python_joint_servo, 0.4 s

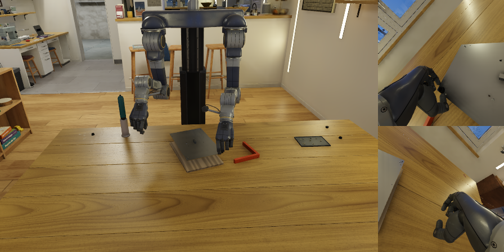R joints 18 -7 -5 120 3 -77 -5, 401 -261 113, -1 0 -100, 99 -14 0, 15, tips 17 26 106, 17 67 108, 7 44 74, -10 40 66, -21 39 60. L joints -5 11 -10 90 1 -61 -1, 515 87 57, 5 0 -100, -96 28 -5, 15, tips 17 -26 107, 17 -67 108, 6 -43 71, -10 -40 63, -21 -40 57. Torso joints 619. Base. Camera 1495 -88 677, -90 3 -44, 4 100 -2
right.servo_j([0.319, -0.124, -0.080, 2.098, 0.045, -1.335, -0.095])
right.gripper.move(0.015)
right.move_thumb(0.017, 0.026, 0.106)
right.move_index(0.017, 0.067, 0.108)
right.move_middle(0.007, 0.044, 0.074)
right.move_ring(-0.010, 0.040, 0.066)
right.move_little(-0.021, 0.039, 0.060)
left.servo_j([-0.081, 0.195, -0.183, 1.575, 0.026, -1.073, -0.013])
left.gripper.move(0.015)
left.move_thumb(0.017, -0.026, 0.107)
left.move_index(0.017, -0.067, 0.108)
left.move_middle(0.006, -0.043, 0.071)
left.move_ring(-0.010, -0.040, 0.063)
left.move_little(-0.021, -0.040, 0.057)
torso.move(0.619)
base.move(0.000, 0.000, 0.000)

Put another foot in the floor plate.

right.gripper.move(0.014)
right.move_thumb(0.017, 0.026, 0.105)
right.move_index(0.017, 0.068, 0.107)
right.move_little(-0.021, 0.039, 0.059)
left.servo_j([-0.077, 0.203, -0.180, 1.609, 0.031, -1.115, -0.019])
left.gripper.move(0.014)
left.move_thumb(0.017, -0.027, 0.107)
left.move_index(0.017, -0.068, 0.107)
left.move_middle(0.006, -0.043, 0.074)
left.move_ring(-0.010, -0.040, 0.066)
left.move_little(-0.021, -0.039, 0.059)
